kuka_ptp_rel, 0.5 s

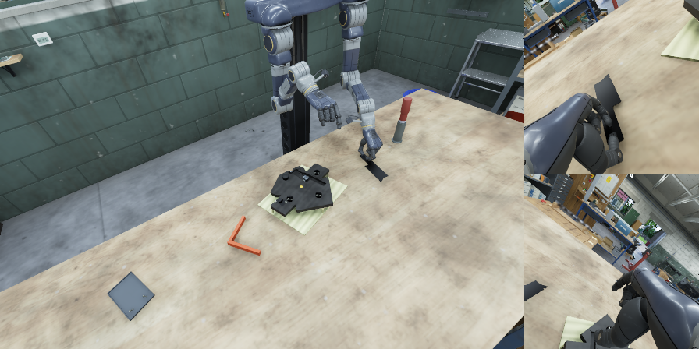R joints -4 1 15 133 10 -79 -8, 440 -226 272, 32 1 -95, 95 1 32, 49, tips 15 4 124, 15 92 126, 7 44 74, -10 40 66, -21 39 60. L joints -12 9 -19 78 -4 -50 29, 463 -15 5, -6 -18 -98, -99 15 3, 10, tips 17 -30 106, 18 -64 108, 6 -45 62, -10 -44 56, -22 -42 51. Torso joints 649. Base. Camera 1061 -827 829, -67 30 -68, 51 85 -12

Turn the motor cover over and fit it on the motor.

R: PTP_REL {A1 -2.62, A2 -24.36, A3 -0.29, A4 -3.02, A5 16.96, A6 44.09, A7 -9.85}
R: GRIP(19.7)
R: SET_thumb({thumb_x 0.0, thumb_y 16.9, thumb_z 0.1})
R: SET_index({index_x -0.2, index_y -19.4, index_z 0.1})
L: PTP_REL {A1 1.46, A2 2.90, A3 0.54, A4 11.29, A5 6.14, A6 -13.69, A7 -8.81}
L: GRIP(0.0)
